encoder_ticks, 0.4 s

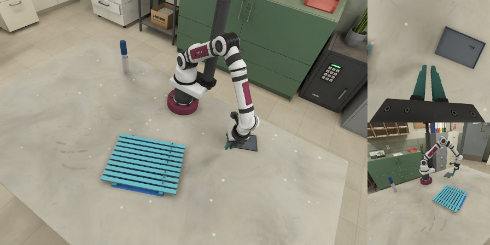R joints -63 42 97 -11 62 2, 155 345 62, -17 -15 -97, -65 76 -1, 11. Camera 809 435 902, -59 -30 -75, -54 84 9
1332,2530,3151,1917,2756,2066,11

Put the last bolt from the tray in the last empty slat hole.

1174,2679,2900,1756,3082,1772,11
